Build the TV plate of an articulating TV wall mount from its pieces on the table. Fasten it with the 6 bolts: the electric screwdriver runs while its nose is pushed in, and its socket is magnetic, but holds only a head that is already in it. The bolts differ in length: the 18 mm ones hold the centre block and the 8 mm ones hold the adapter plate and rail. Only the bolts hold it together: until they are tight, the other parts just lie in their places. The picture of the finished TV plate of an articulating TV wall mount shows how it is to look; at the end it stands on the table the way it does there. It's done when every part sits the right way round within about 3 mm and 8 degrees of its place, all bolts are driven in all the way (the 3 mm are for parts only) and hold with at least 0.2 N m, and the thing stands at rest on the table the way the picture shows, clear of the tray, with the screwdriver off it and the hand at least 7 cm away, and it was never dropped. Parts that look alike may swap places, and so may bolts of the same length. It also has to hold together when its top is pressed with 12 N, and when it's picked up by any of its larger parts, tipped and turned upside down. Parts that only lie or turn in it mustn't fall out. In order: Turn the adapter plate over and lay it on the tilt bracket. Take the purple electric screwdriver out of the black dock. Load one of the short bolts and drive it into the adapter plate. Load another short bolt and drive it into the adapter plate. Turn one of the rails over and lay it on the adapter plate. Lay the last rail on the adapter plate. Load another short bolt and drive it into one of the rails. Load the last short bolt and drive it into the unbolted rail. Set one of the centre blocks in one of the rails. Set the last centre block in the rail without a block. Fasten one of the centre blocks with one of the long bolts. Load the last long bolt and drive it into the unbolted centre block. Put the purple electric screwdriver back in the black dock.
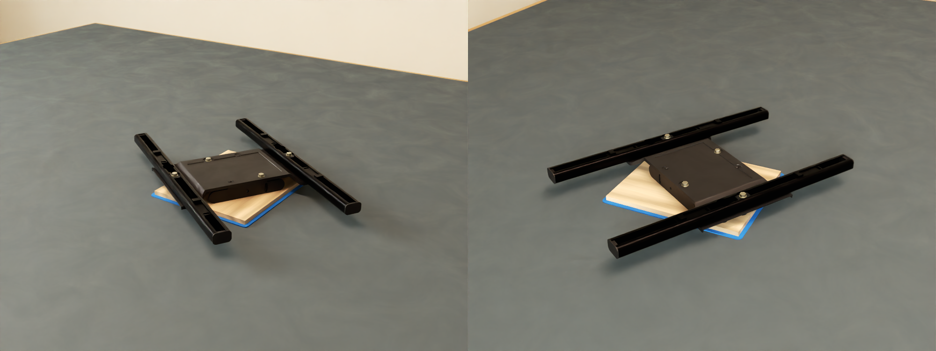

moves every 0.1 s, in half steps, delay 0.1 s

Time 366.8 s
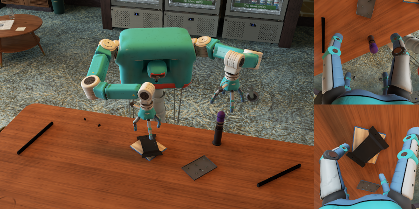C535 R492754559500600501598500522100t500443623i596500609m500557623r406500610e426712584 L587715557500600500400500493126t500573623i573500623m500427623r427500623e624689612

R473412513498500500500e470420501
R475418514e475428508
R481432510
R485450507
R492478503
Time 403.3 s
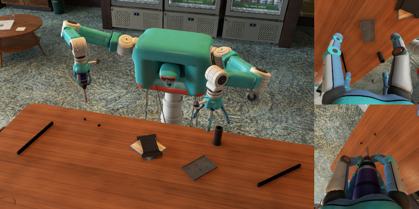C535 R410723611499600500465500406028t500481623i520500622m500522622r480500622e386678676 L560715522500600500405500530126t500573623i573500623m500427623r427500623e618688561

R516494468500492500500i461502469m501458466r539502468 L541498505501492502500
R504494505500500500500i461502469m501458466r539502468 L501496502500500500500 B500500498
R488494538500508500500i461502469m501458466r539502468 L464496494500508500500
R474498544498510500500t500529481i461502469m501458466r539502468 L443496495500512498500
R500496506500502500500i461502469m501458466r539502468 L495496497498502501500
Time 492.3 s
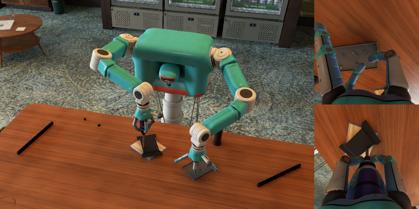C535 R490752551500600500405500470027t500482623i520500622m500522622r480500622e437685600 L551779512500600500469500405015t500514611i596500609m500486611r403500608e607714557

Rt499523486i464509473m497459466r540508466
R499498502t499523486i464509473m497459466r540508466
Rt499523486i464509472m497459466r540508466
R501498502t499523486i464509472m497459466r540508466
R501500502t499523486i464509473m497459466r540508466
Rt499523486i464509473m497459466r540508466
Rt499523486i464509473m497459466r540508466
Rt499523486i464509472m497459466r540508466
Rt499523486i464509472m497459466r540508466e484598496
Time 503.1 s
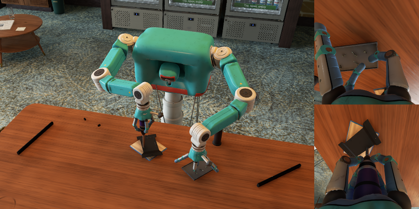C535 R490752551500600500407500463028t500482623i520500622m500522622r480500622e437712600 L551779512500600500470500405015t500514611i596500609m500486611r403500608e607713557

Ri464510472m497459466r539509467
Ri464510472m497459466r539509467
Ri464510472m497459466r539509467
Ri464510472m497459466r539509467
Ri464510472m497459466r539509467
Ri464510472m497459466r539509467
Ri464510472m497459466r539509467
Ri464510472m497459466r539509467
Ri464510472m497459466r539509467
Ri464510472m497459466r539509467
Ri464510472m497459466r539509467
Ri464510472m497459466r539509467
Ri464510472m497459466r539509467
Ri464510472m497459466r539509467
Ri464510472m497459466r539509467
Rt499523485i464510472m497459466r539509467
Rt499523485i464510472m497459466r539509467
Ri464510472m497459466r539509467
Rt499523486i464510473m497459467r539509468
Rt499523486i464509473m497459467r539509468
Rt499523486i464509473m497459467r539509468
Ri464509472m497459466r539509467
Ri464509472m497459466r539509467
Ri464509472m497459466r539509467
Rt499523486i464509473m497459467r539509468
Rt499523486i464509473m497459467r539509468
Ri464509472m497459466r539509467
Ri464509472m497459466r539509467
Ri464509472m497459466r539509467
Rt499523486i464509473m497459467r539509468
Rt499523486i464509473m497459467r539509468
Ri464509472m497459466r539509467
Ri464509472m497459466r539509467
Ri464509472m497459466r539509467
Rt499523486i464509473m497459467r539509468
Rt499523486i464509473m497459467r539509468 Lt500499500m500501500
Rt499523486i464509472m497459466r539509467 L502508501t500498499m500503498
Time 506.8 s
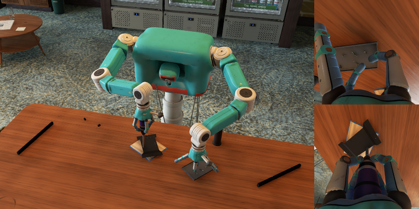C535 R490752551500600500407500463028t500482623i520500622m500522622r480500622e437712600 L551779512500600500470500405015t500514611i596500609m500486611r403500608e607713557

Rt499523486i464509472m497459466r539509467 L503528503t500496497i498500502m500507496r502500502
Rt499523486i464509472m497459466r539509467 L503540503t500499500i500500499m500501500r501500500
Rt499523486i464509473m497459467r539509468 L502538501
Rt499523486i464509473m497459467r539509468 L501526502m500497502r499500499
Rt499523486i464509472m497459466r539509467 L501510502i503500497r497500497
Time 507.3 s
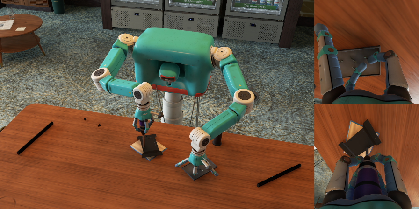C535 R490752551500600500407500463028t500482623i520500622m500522622r480500622e437712600 L552786512500600500470500405008t500512610i595500610m500490610r405500610e606717558

Rt499523486i464509472m497459466r539509467 Li503500497r497500497
Rt499523486i464509472m497459466r539509467 Lr497500497
Rt499523486i464509472m497459466r539509467 Lr498500498
Rt499523486i464509472m497459466r539509467 Lr498500498
Rt499523486i464509472m497459466r539509467
Rt499523486i464509472m497459466r539509467 Lr498500498
Rt499523486i464509472m497459466r539509467 Lr498500498
Rt499523486i464509472m497459466r539509467 L501498502r498500498
Rt499523486i464509472m497459466r539509467 L501500502r496500496
Rt499523486i464509472m497459466r539509467 L501502502
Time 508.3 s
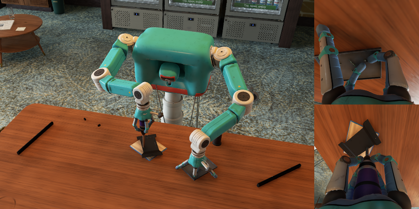C535 R490752551500600500407500463028t500482623i520500622m500522622r480500622e437712600 L552789512500600500470500405011t500512611i593500611m500488611r409500613e605718558

Rt499523486i464509472m497459466r539509467 L501502502
Rt499523486i464509472m497459466r539509467 L501502502
Rt499523486i464509472m497459466r539509467 L501502502
Rt499523486i464509472m497459466r539509467
Rt499523486i464509472m497459466r539509467 L501502502
R501494502t499523486i464509472m497459466r539509467 L501504502
Rt499523486i464509472m497459466r539509467 L501496502
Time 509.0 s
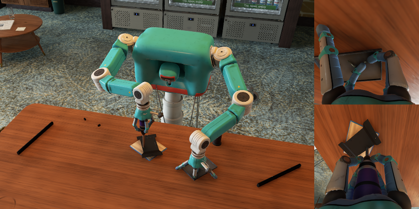C535 R490752551500600500407500463028t500482623i520500622m500522622r480500622e437712600 L552790512500600500470500405011t500512611i593500611m500488611r408500612e605718558

Rt499523486i464509472m497459466r539509467 Lt500501501
Rt499523486i464509472m497459466r539509467
R501496502t499523486i464509472m497459466r539509467
Rt499523486i464509472m497459466r539509467
Rt499523486i464509472m497459466r539509467
Rt499523486i464509472m497459466r539509467
Rt499523486i464509472m497459466r539509467
Rt499523486i464509472m497459466r539509467
Rt499523486i464509472m497459466r539509467 Lt500501501
Rt499523486i464509472m497459466r539509467 L501498502t500495500m500505500
Rt499523486i464509472m497459466r539509467 L501500502
Rt499523486i464509472m497459466r539509467 Lt500495500m500505500
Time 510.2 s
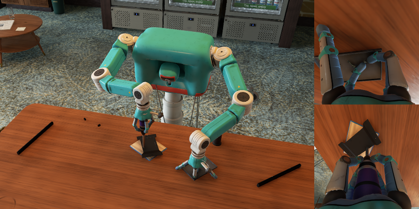C535 R490752551500600500407500463028t500482623i520500622m500522622r480500622e437712600 L552790512500600500470500405007t500510611i593500611m500490611r408500612e605718558

Rt499523486i464509472m497459466r539509467 Lt500495500m500505500
Rt499523486i464509472m497459466r539509467 Lt500495500m500505500
Rt499523486i464509472m497459466r539509467 Lt500499500i503500497m500501500
Rt499523486i464509472m497459466r539509467 L501498502t500499498i501500499m500504497r497500498
Rt499523486i464509472m497459466r539509467 L501494502t500498498i499500500m500504497r499500500
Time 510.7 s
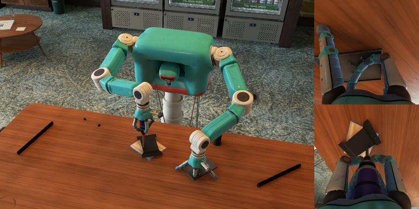C535 R490752551500600500407500463028t500482623i520500622m500522622r480500622e437712600 L552790512500600500470500405000t500504611i593500611m500495611r408500612e605718558

R501494502t499523486i464509472m497459466r539509467 L501486502i499500501r501500501
Rt499523486i464509472m497459466r539509467 L500480500i499500501r503500502
Rt499523486i464509472m497459466r539509467 L500482500
Rt499523486i464509472m497459466r539509467 Lr501500501
Rt499523486i464509472m497459466r539509467 Li499500500r504500502
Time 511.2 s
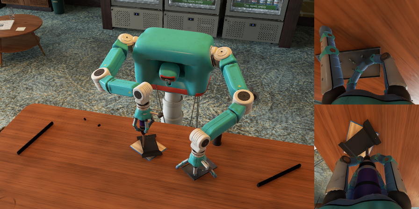C535 R490752551500600500407500463028t500482623i520500622m500522622r480500622e437712600 L551787512500600500469500405000t500504610i590500614m500495610r410500614e605717558

Rt499523486i464509472m497459466r539509467 Lr504500503
Rt499523486i464509472m497459466r539509467 Lr503500502
Rt499523486i464509472m497459466r539509467 Li496500503r503500502
Rt499523486i464509472m497459466r539509467 Lr502500501
Rt499523486i464509472m497459466r539509467 Li496500503r502500501
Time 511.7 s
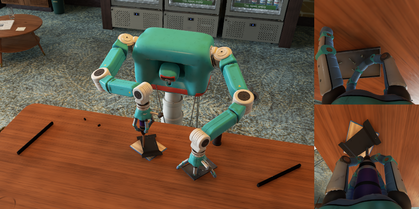C535 R490752551500600500407500463028t500482623i520500622m500522622r480500622e437712600 L551787512500600500470500405000t500504610i588500615m500495610r414500616e605717558

Rt499523486i464509472m497459466r539509467 Li498500501
Rt499523486i464509472m497459466r539509467
Rt499523486i464509472m497459466r539509467
Rt499523486i464509472m497459466r539509467
Rt499523486i464509472m497459466r539509467
Rt499523486i464509472m497459466r539509467 Li499500500
Rt499523486i464509472m497459466r539509467
Rt499523486i464509472m497459466r539509467
Rt499523486i464509472m497459466r539509467
Rt499523486i464509472m497459466r539509467
Rt499523486i464509472m497459466r539509467
Rt499523486i464509472m497459466r539509467
Rt499523486i464509472m497459466r539509467
Rt499523486i464509472m497459466r539509467
Rt499523486i464509472m497459466r539509467
Rt499523486i464509472m497459466r539509467 L501494502
Rt499523486i464509472m497459466r539509467 L501480502
Rt499523486i464509472m497459466r539509467 L501468502
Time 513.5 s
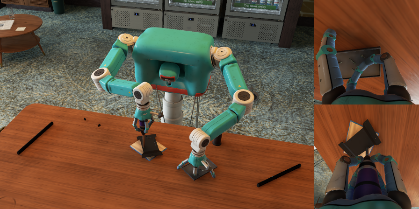C535 R490752551500600500407500463028t500482623i520500622m500522622r480500622e437712600 L552787512500600500469500405000t500504610i584500617m500495610r416500617e605717558

Rt499523486i464509472m497459466r539509467 L501464502
Rt499523486i464509472m497459466r539509467 L501468504
Rt499523486i464509472m497459466r539509467 L501480502
Rt499523486i464509472m497459466r539509467
Rt499523486i464509472m497459466r539509467
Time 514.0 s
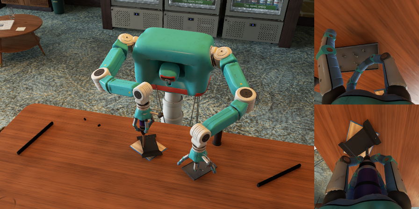C535 R490752551500600500407500463028t500482623i520500622m500522622r480500622e437712600 L552780512500600500470500405000t500504610i584500617m500495610r416500617e607713557

Rt499523486i464509472m497459466r539509467
Rt499523486i464509472m497459466r539509467
Rt499523486i464509472m497459466r539509467
Rt499523486i464509472m497459466r539509467
Rt499523486i464509472m497459466r539509467
Rt499523486i464509472m497459466r539509467
Rt499523486i464509472m497459466r539509467
Rt499523486i464509472m497459466r539509467
Rt499523486i464509472m497459466r539509467
Rt499523486i464509472m497459466r539509467
Rt499523486i464509472m497459466r539509467
Rt499523486i464509472m497459466r539509467
Rt499523486i464509472m497459466r539509467
Rt499523486i464509472m497459466r539509467
Rt499523486i464509472m497459466r539509467
Rt499523486i464509472m497459466r539509467
Rt499523486i464509472m497459466r539509467
Rt499523486i464509472m497459466r539509467
Rt499523486i464509472m497459466r539509467
Rt499523486i464509472m497459466r539509467
Rt499523486i464509472m497459466r539509467
Rt499523486i464509472m497459466r539509467
Rt499523486i464509472m497459466r539509467
Rt499523486i464509472m497459466r539509467
Rt499523486i464509472m497459466r539509467
Rt499523486i464509472m497459466r539509467
Rt499523486i464509472m497459466r539509467
Rt499523486i464509472m497459466r539509467 L502498501500504500500t500494496i502500500m500509494r499500500
Rt499523486i464509472m497459466r539509467 L504500501500514500500t500489491i501500500m500517485
Rt499523486i464509472m497459466r539509467 L504504501500524500500t500488490m500518484
Rt499523486i464509472m497459466r539509467 L504506501500530500500t500495495i503500498m500510491r497500498
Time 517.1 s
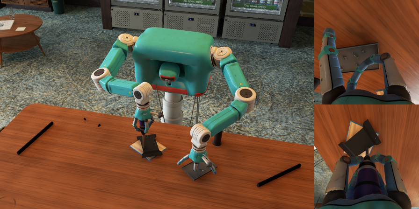C535 R490752551500600500407500463028t500482623i520500622m500522622r480500622e437712600 L552781512500600500465500406000t500503610i586500617m500496610r414500617e607713557

Rt499523486i464509472m497459466r539509467 L506508498500534500500t500503499i509500493m500499498r492500494
Rt499523486i464509472m497459466r539509467 L506508498500534500500t500507501i510500492m500493501r491500493
Rt499523486i464509472m497459466r539509467 L506506500500534500500t500508501i508500493r492500493
Rt499523486i464509472m497459466r539509467 L506506500500534500500i505500496m500493502r496500496
Rt499523486i464509472m497459466r539509467 L506510500498528501500t500503501r497500498
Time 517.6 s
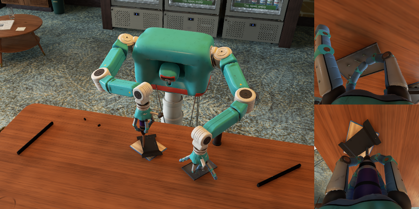C535 R490752551500600500407500463028t500482623i520500622m500522622r480500622e437712600 L553783511500600500438501422003t500509610i594500610m500492610r406500611e607714558

Rt499523486i464509472m497459466r539509467 L502520501498518501500
Rt499523486i464509472m497459466r539509467 L502522501500510500500r497500497
Rt499523486i464509472m497459466r539509467 L501512502
Rt499523486i464509472m497459466r539509467 Lr499500499
Rt499523486i464509472m497459466r539509467
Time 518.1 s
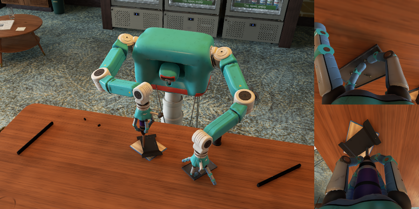C535 R490752551500600500407500463028t500482623i520500622m500522622r480500622e437712600 L554788511500600500426500432010t500512611i597500608m500488611r404500608e607717558

Rt499523486i464509472m497459466r539509467
Rt499523486i464509472m497459466r539509467
Rt499523486i464509472m497459466r539509467
Rt499523486i464509472m497459466r539509467
Rt499523486i464509472m497459466r539509467
Rt499523486i464509472m497459466r539509467 L501498502
Rt499523486i464509472m497459466r539509467 L501500502
Rt499523486i464509472m497459466r539509467 L501502502
Rt499523486i464509472m497459466r539509467 L501502502
Rt499523486i464509472m497459466r539509467
Rt499523486i464509472m497459466r539509467 L501500502
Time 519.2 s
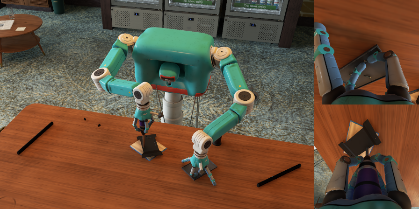C535 R490752551500600500407500463028t500482623i520500622m500522622r480500622e437712600 L554789511500600500427500432010t500512611i596500608m500488611r404500608e606717558

Rt499523486i464509472m497459466r539509467 L501502502
Rt499523486i464509472m497459466r539509467 L501504502
Rt499523486i464509472m497459466r539509467 L501502502
Rt499523486i464509472m497459466r539509467 L501504502
Rt499523486i464509472m497459466r539509467 L501496502
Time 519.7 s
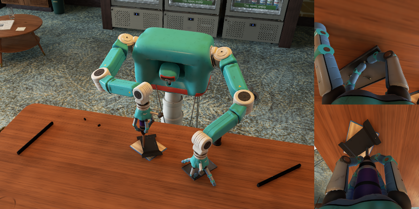C535 R490752551500600500407500463028t500482623i520500622m500522622r480500622e437712600 L554790511500600500427500432010t500511611i596500608m500488611r404500608e606718558

Rt499523486i464509472m497459466r539509467
Rt499523486i464509472m497459466r539509467
Rt499523486i464509472m497459466r539509467
Rt499523486i464509472m497459466r539509467 Lt500501500
Rt499523486i464509472m497459466r539509467
Rt499523486i464509472m497459466r539509467
Rt499523486i464509472m497459466r539509467
Rt499523486i464509472m497459466r539509467
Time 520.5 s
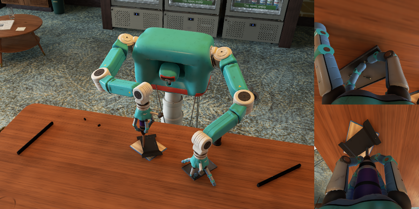C535 R490752551500600500407500463028t500482623i520500622m500522622r480500622e437712600 L554790511500600500427500432011t500512611i596500608m500488611r404500608e606717558

Rt499523486i464509472m497459466r539509467
Rt499523486i464509472m497459466r539509467 L501498502t500495500m500505500
Rt499523486i464509472m497459466r539509467 L501500502
Rt499523486i464509472m497459466r539509467 Lt500495500m500505500
Rt499523486i464509472m497459466r539509467 Lt500495500m500505500
Rt499523486i464509472m497459466r539509467 Lt500495500m500505500
Rt499523486i464509472m497459466r539509467 Lt500499499i499500501m500502498r501500501
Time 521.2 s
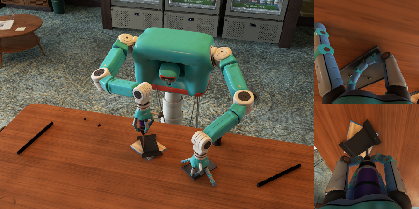C535 R490752551500600500407500463028t500482623i520500622m500522622r480500622e437712600 L554790511500600500427500432000t500506611i596500608m500494611r404500608e606718558

Rt499523487i464509472m497459467r539509467 L502498501t500499498i495500504m500503497r504500504
Rt499523487i464509472m497459467r539509467 L502494501r505500504
Rt499523486i464509472m497459466r539509467 L501486502i495500504r505500504
Rt499523486i464509472m497459466r539509467 L499480502i495500504r505500504
Rt499523486i464509472m497459466r539509467 L501482502i495500504r505500504
